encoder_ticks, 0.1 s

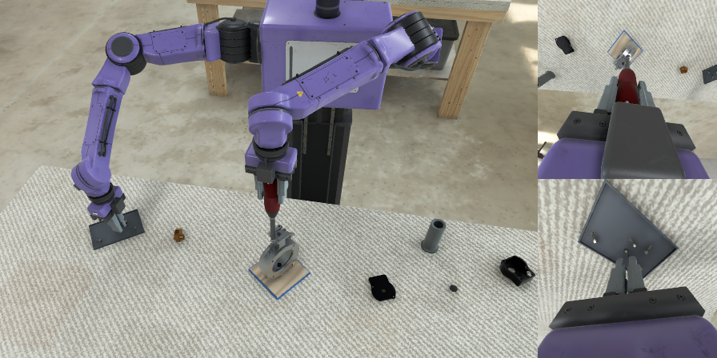R joints 101 79 44 80 -59 -65 -66, 431 -555 40, 1 6 -100, -98 19 0, 9. L joints 125 -12 55 59 -11 -94 71, 523 -92 328, 1 0 -100, -17 -98 0, 35. Torso joints 780. Camera 1136 -5 1008, -69 -10 -72, -12 99 -3
3198,2942,2553,2957,1380,1303,1298,9,3466,1917,2670,2718,1928,984,2861,35,780

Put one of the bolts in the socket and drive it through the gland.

3197,2940,2553,2955,1381,1302,1298,10,3462,1915,2667,2718,1923,989,2859,25,780
